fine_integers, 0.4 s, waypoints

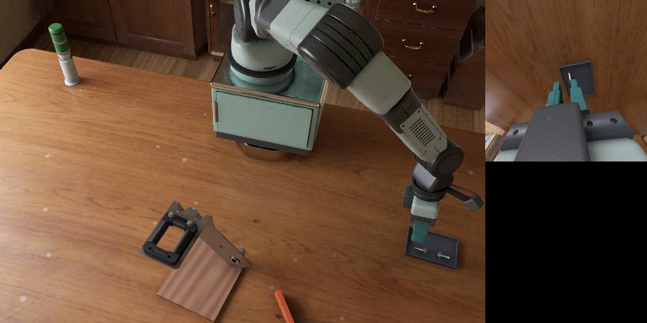R 258 395 72, 14 14 -98, -98 13 -12, 20. Camera 923 170 1002, -62 -16 -77, -26 96 1
25780,39496,7166,-19479,22112,184,1969

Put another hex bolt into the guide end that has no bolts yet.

25153,40057,5457,-19764,22133,-189,1969
